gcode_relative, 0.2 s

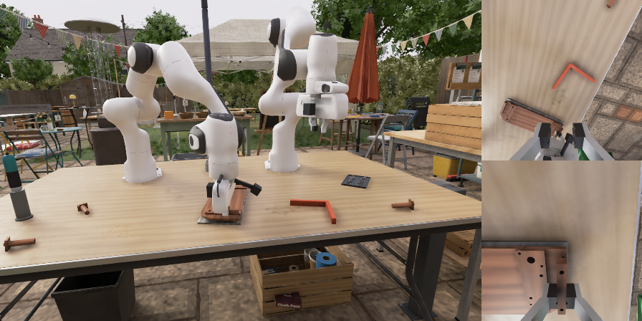R 597 10 47, -1 0 -100, 97 -25 -1, 9. L 520 331 270, 0 0 -100, 96 28 0, 25. Camera 1301 -38 380, -96 13 -25, 14 99 -3

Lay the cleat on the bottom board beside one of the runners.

T1 G91 G1 X1.6 Y-0.2 Z-6.1 A-0.1 B0.1 C-0.1 S0.0
T2 G91 G1 X0.1 Y0.0 Z0.0
